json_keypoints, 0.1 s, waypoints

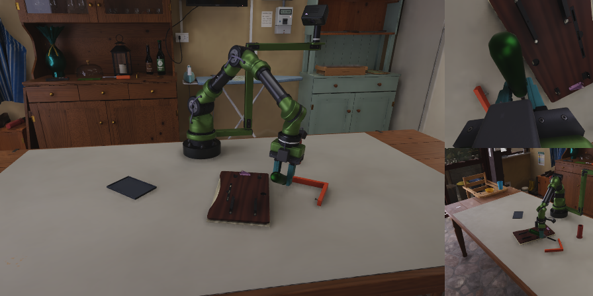R 442 221 70, -4 -6 -100, -61 -79 7, 33. Camera 1257 -93 507, -92 14 -36, 15 99 0
{"arm": {"points": [446.7, 228.8, 190.1, 458.6, 241.8, 68.5, 426.2, 200.4, 72.4]}}

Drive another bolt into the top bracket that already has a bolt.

{"arm": {"points": [451.6, 235.2, 190.4, 448.4, 228.9, 70.2, 435.5, 213.8, 73.0]}}
